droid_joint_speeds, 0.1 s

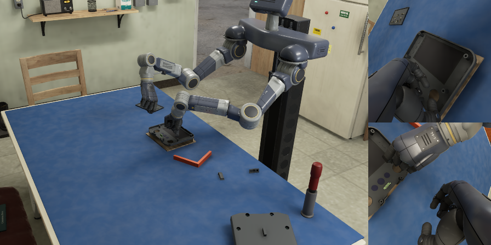R joints 4 67 -13 51 34 -101 -86, 645 -141 938, 28 -25 -93, -5 96 -28, 16, tips 17 25 107, 17 68 108, 6 44 74, -10 40 66, -21 39 59. L joints 7 63 -64 56 80 -76 -71, 542 -38 824, 15 7 -99, 29 95 11, 11, tips 17 -28 106, 18 -65 107, 6 -43 71, -10 -40 64, -21 -39 57. Torso joints 531. Base. Camera 1356 1382 1728, -46 -76 -45, -86 51 2

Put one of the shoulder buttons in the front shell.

[0.00, -0.01, 0.00, 0.00, 0.00, 0.00, 0.00, 0.84, 0.000, 0.000, 0.000, 0.000, 0.000, 0.000, 0.000, 0.000, 0.000, 0.000, 0.000, 0.000, 0.000, 0.000, 0.000, 0.22, 0.07, -0.14, 0.15, 0.02, -0.42, -0.58, 0.87, 0.000, 0.000, 0.000, 0.000, 0.000, 0.000, 0.000, 0.000, 0.000, 0.000, 0.000, 0.000, 0.000, 0.000, 0.000, 0.003, 0.000, 0.000, 0.00]
